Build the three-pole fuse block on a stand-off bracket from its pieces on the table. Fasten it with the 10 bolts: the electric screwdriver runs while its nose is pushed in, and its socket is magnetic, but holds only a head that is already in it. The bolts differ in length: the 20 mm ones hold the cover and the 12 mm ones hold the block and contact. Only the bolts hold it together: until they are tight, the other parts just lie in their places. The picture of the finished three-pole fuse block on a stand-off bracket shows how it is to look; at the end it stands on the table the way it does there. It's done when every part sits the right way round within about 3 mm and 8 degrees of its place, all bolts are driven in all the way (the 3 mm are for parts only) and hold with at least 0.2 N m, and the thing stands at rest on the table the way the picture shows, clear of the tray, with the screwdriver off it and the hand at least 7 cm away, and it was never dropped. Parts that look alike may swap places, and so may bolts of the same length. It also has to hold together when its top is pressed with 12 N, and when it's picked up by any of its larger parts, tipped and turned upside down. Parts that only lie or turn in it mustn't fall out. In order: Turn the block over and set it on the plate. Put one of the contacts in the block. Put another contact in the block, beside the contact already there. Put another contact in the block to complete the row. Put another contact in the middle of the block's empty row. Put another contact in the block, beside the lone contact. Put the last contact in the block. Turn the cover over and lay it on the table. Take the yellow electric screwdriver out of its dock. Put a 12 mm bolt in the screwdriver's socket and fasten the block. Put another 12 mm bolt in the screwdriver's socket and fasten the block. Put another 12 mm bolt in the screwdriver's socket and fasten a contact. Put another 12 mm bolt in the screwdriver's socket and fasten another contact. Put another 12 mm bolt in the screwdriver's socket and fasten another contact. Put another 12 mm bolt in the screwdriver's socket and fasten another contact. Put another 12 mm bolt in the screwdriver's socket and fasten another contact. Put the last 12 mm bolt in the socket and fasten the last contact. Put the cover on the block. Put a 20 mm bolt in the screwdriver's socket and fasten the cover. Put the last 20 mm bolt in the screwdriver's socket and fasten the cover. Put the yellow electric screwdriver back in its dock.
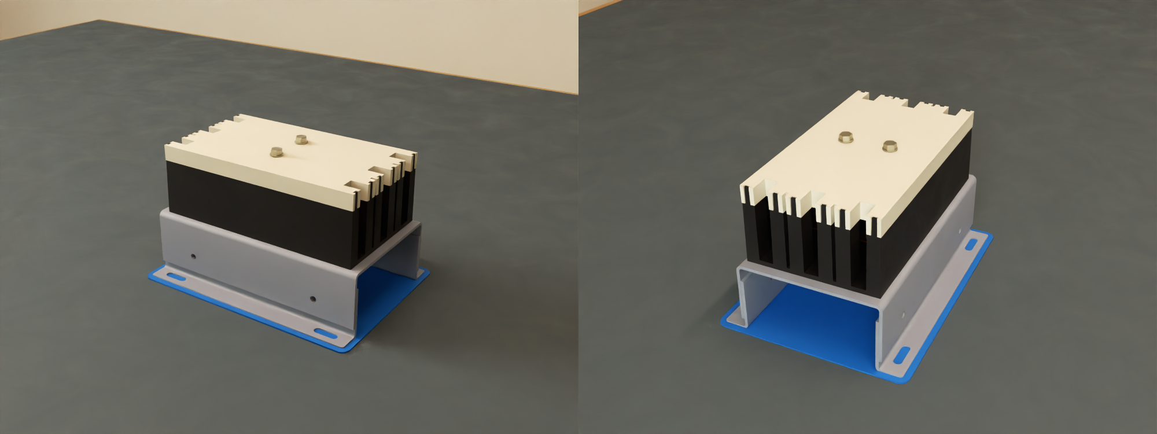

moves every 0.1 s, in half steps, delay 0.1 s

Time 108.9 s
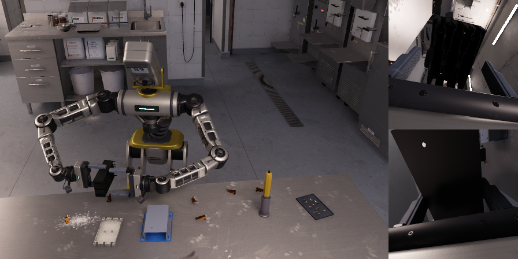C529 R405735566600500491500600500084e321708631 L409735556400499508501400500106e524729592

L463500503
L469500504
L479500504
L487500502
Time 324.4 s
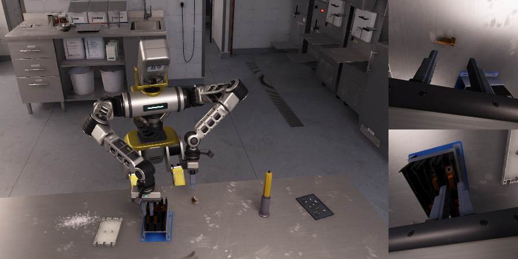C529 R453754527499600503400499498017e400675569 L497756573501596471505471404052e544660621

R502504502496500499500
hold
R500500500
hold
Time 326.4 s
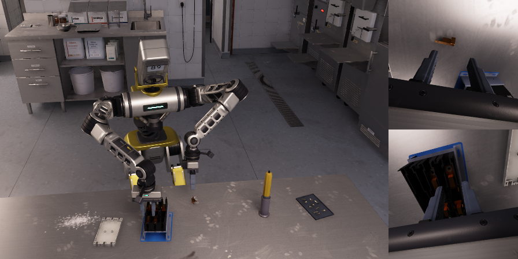C529 R453754527500600499400500498024e399674569 L497756574501596471505471404052e544660621

hold
hold
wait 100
R500490500 L502508502e504512499
R500468500 L501526506e513532494
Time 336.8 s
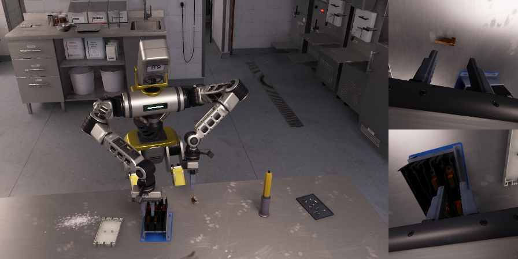C529 R453754527500600499400499498024e399674569 L497757574501596471505471404052e545661621

R505448507508498491500 L502544509500498500500e516550489
R516444525522496471500 L499554508e521566488
R521450540533496455505 L497552504e524578492
R524456549540496446500 L501544496e521572498
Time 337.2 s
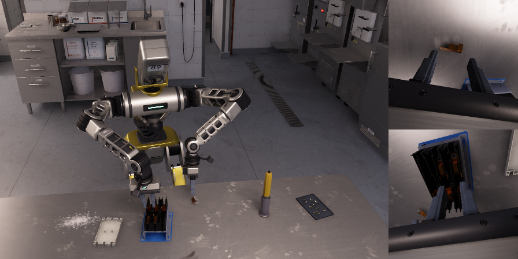C529 R456743532518598513402518497029e391672569 L497767575501596471506471404052e549674619

R525460551541494442500 L503534492e514554501
R525462549541494442500 L501522494e508536501
R522460545539496444500 L501512496
R519462538534498449500 L500508498e506520501
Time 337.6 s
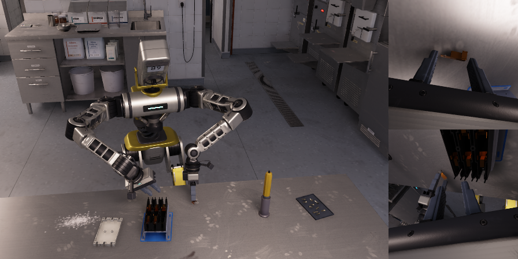C529 R461734542554575540418557505029e379683569 L497772574501596471506471404052e551683619

R517466532528498458503e471542503 L500506498
R514474525523498466500
R509484518517498473495 L500504500
R506484513512498480500
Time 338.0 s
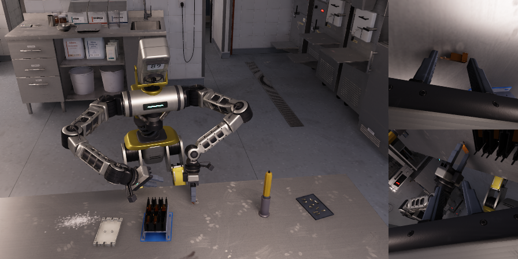C529 R464728548570550551435575515026e374691570 L497773574501596471506471404052e552685619

R504488511508500487500
R503494507505500493500
R502496502505500495500
hold
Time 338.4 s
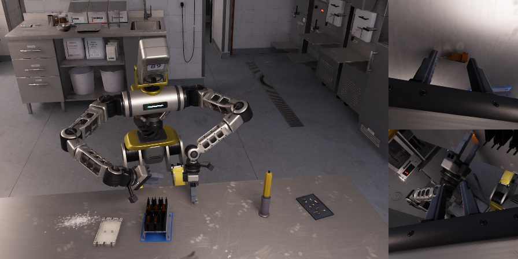C529 R464726549573543553441578518026e373693570 L497773574501596471506471404052e552685619

hold
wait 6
L500500500500500500460
L500500500500500500460
L500500500500500500490
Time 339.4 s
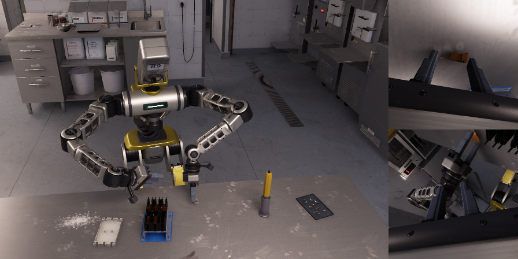C529 R464726549573542554441578519026e373693570 L497773574501596471506471404043e552685619

L500500500500500500490
L500500500500500500490
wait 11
R504502503 L500492500
R514508513 L500468498e512500512
R525514521498500500500 L499448496498510502500
R525514521 L490448490495536505500
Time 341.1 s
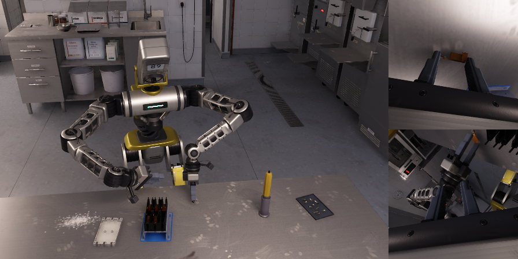C529 R466727551573542554441579519026e374694570 L497769573501596471505471404043e554684622

R520512514 L483456485490558510500
R511508508 L481464482486568512500
L481470482482570511500
L481472482478570510500e522498526
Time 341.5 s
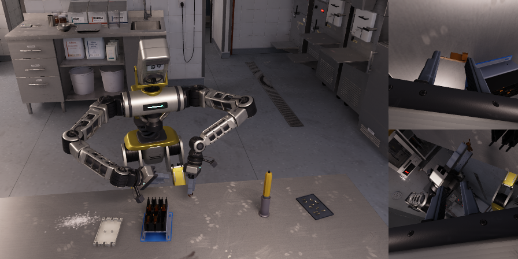C529 R470729554573542553441579518026e374695570 L494760570481592467468462413043e559682628

L481474482473568511500
L481472484470566511500
L481474484468564510500
L481470482464564510500
